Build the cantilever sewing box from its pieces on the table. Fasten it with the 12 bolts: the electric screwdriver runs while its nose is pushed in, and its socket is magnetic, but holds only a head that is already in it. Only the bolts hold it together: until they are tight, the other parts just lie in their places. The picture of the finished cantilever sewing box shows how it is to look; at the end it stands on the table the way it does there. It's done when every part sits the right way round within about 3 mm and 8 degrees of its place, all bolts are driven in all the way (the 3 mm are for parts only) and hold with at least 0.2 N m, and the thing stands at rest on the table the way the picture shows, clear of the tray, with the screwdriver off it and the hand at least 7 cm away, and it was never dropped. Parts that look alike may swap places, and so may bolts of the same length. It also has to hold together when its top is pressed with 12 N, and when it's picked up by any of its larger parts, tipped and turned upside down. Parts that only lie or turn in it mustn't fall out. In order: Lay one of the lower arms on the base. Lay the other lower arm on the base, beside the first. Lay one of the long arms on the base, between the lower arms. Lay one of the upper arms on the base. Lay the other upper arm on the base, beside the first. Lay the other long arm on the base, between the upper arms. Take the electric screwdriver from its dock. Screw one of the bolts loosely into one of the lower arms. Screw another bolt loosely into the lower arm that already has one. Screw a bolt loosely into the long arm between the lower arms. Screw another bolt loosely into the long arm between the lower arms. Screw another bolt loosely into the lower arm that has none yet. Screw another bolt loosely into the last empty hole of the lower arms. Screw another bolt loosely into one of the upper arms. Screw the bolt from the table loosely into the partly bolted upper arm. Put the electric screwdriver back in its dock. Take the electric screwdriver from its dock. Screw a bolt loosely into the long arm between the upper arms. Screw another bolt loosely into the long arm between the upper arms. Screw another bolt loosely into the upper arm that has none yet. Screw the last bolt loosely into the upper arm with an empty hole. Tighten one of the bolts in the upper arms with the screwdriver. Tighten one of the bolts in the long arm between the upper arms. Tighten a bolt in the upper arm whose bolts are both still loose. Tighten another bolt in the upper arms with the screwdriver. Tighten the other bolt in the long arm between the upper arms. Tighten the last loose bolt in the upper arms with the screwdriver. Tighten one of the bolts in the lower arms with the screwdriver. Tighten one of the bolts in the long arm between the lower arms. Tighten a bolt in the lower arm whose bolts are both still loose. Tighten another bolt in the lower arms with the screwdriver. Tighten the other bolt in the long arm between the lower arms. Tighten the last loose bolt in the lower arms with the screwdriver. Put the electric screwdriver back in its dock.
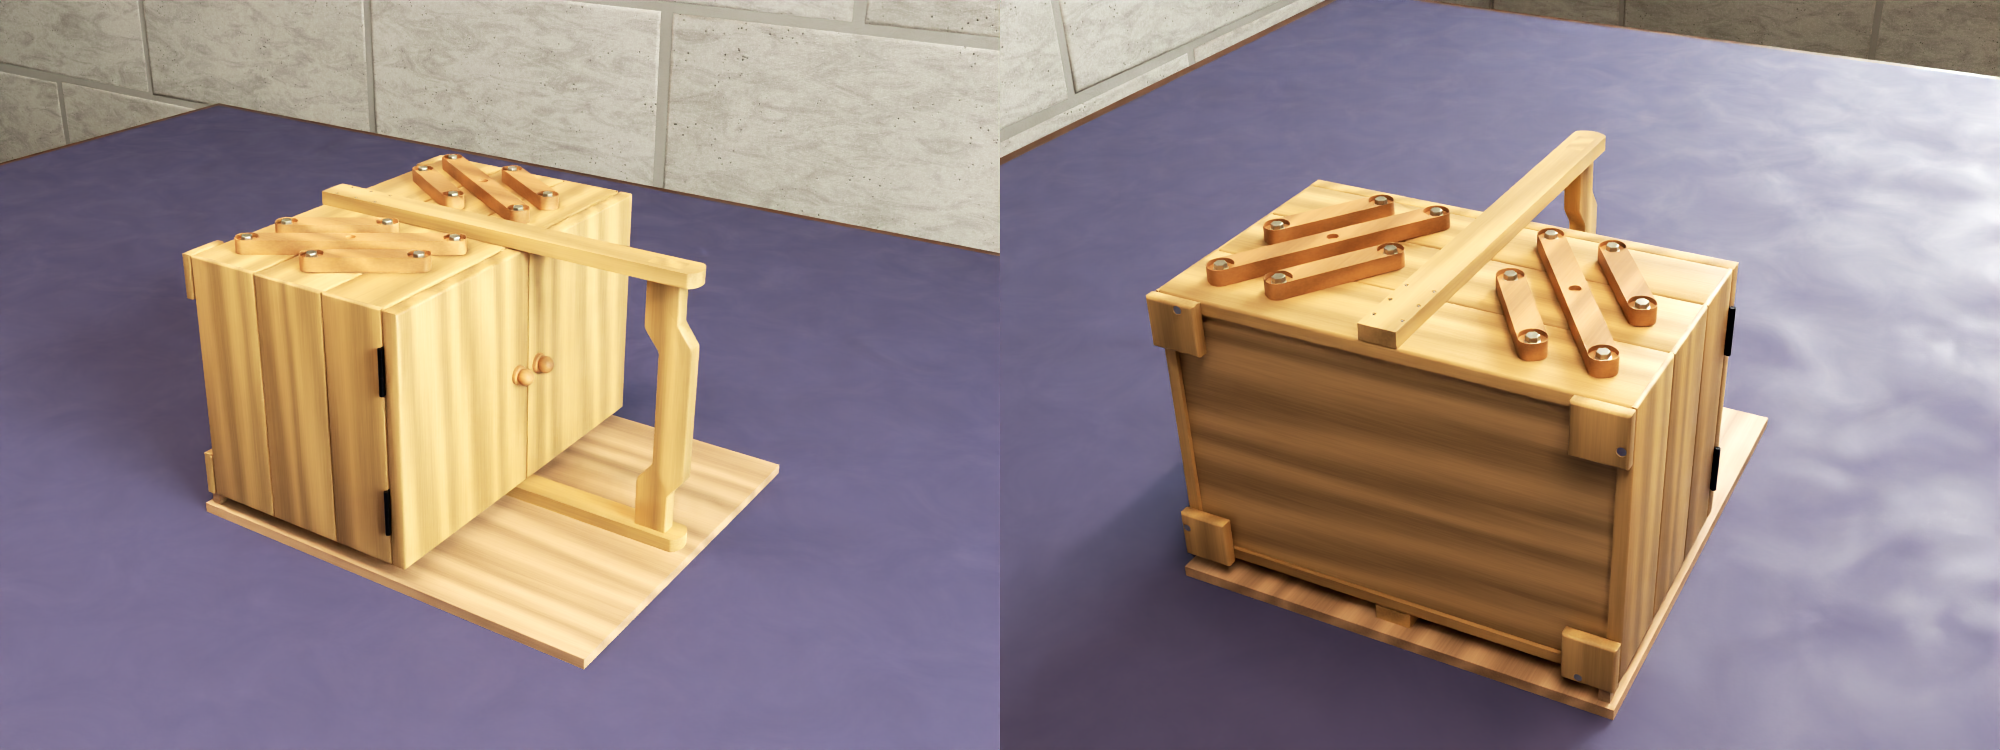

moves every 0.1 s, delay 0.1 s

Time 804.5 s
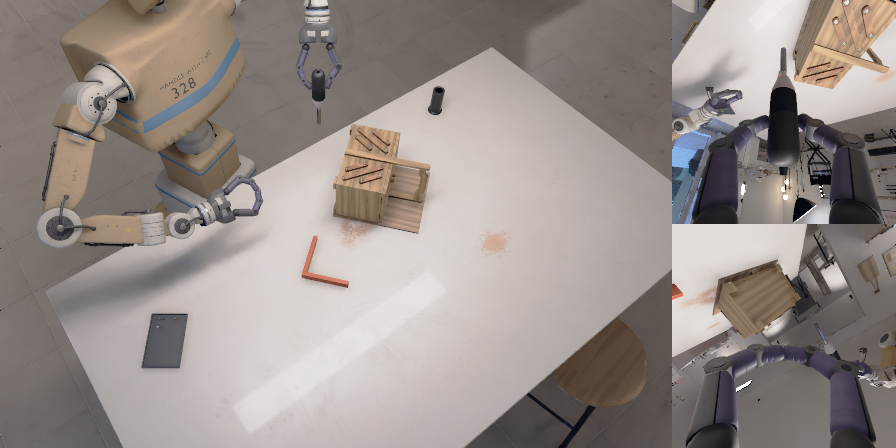C557 R451799469581510558458441569000t500493629i500506630e343766417 L487744508500583445600502504028t500522645i500477646e491689602

R521489536485501470500i500493496 L459495468496514500500
R519490532487502473500i500494497 L464498472496512500500
R516491528489503478500t500503498i500496498e524520516 L470503477496510500500
R512493521491503483500 L480507485497506500500
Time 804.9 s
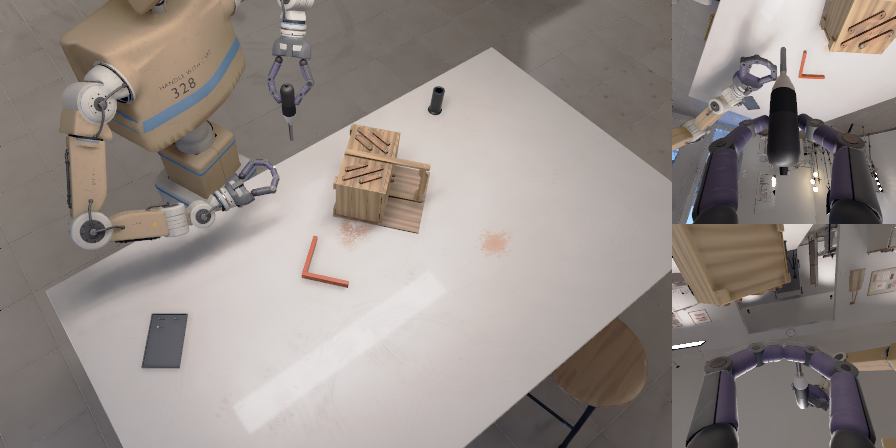C557 R461793484580488558440480578000t500493629i500506630e354779426 L469743494489581442599502484028t500522645i500477646e490688588

R507496514494502489500 L491510494498503501500
R503497509497501494500 L497508500
hold
R500499501
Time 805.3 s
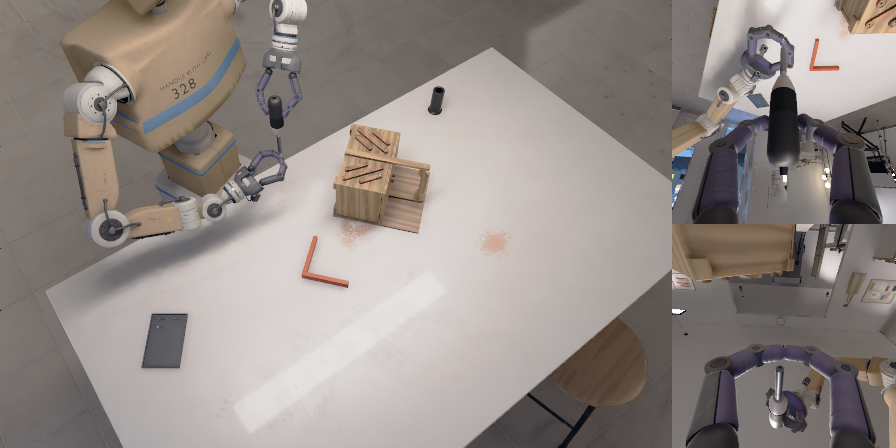C557 R465791490579479558441499581000t500493629i500506630e360783430 L463747490485579440597502478028t500522645i500477646e490691584

hold
hold
hold
hold
hold
